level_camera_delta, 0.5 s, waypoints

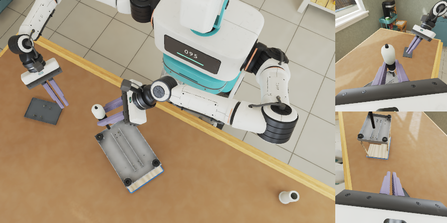R -394 1041 408, 33 81 -49, -84 1 -54, 8. L -208 893 302, -78 62 -11, -14 1 99, 29. Base. Camera 1220, 0 94 34, 100 0 0

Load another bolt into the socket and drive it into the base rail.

R453513510535599505501 L510539491500495500471 B500500500
